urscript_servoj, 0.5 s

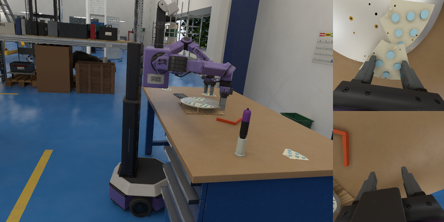R joints 127 78 51 115 -53 -101 76, 441 -361 148, 0 0 -100, -18 -98 0, 59. L joints 124 40 44 111 -52 -72 106, 470 191 103, 0 0 -100, -51 86 0, 57. Torso joints 697. Base. Camera 53 -1746 523, 5 95 -29, 100 -2 8
servoj([2.2160, 1.3563, 0.8834, 2.0066, -0.9315, -1.7662, 1.3229]) # right
rq_move(94) # right
servoj([2.1584, 0.7067, 0.7618, 1.9340, -0.9159, -1.2596, 1.8530]) # left
rq_move(101) # left
set_torso([0.697])
set_base([0.000, 0.000, 0.0000])

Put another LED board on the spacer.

servoj([2.2188, 1.3571, 0.8845, 2.0071, -0.9279, -1.7698, 1.3243]) # right
servoj([2.0712, 0.4993, 0.7925, 1.8632, -0.9274, -1.1417, 2.0403]) # left
rq_move(128) # left
set_torso([0.696])
set_base([0.000, 0.000, -0.0002])
